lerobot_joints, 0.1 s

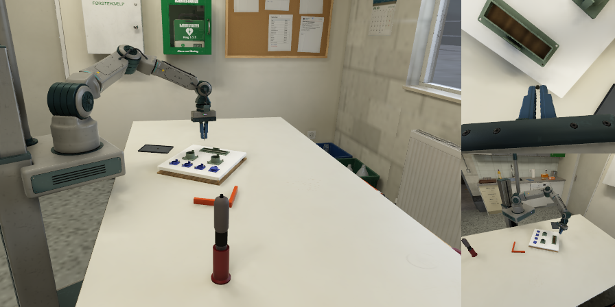R joints -41 72 -58 78 57 65 89, 656 100 81, -4 -8 -100, -94 35 1, 6. Torso joints 547. Base. Camera -253 -1186 569, 60 72 -34, 77 -64 2
{"j1.pos": -41.5, "j2.pos": 71.5, "j3.pos": -57.6, "j4.pos": 77.6, "j5.pos": 57.0, "j6.pos": 65.0, "j7.pos": 88.6, "grip.pos": 6, "t1.pos": 546.9, "forward.pos": 0.0, "left.pos": 0.0, "turn_left.pos": 0.0}

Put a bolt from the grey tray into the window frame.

{"j1.pos": -42.6, "j2.pos": 74.4, "j3.pos": -62.0, "j4.pos": 76.7, "j5.pos": 55.6, "j6.pos": 70.1, "j7.pos": 104.1, "grip.pos": 0, "t1.pos": 543.1, "forward.pos": 0.0, "left.pos": 0.0, "turn_left.pos": 0.0}
